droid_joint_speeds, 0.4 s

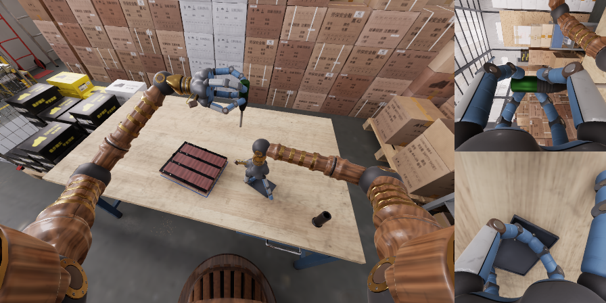R joints 47 62 -106 105 59 -83 119, 596 -152 1, 0 0 -100, 57 -82 0, 0, tips 0 -8 161, 137 0 165, 0 8 161, -139 0 163. L joints 40 57 -62 103 129 -60 -7, 636 -53 530, -17 -98 -1, -72 13 -68, 38, tips 0 30 176, 30 2 177, -1 -28 176, -28 -2 176. Torso joints 356. Base. Head 0 50. Camera 114 0 836, 64 0 -77, 0 -100 0

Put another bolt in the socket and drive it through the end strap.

[0.01, 0.01, 0.01, 0.04, 0.01, -0.03, 0.02, 1.00, 0.000, 0.000, 0.000, -0.003, 0.000, 0.000, 0.000, 0.000, 0.000, 0.015, 0.000, 0.009, 0.00, 0.00, 0.00, 0.01, 0.00, 0.00, 0.00, 0.88, 0.000, 0.000, 0.000, 0.000, 0.000, 0.000, 0.000, 0.000, 0.000, 0.000, 0.000, 0.000, 0.000, 0.000, 0.000, 0.000, 0.00, 0.00]
